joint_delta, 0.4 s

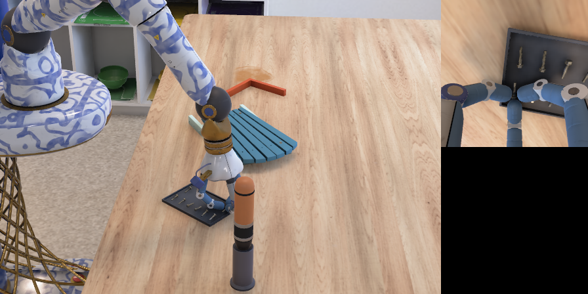R joints 36 53 15 94 -21 28 -131, 538 -216 5, 12 -2 -99, -51 86 -7, 9, tips 0 -13 133, 11 6 133, -11 6 133. Torso joints 527. Base. Camera 632 -1567 903, -7 87 -48, 100 8 0

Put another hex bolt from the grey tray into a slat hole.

R495500495502497495505491t500508500i495496500m506496500 B500500500
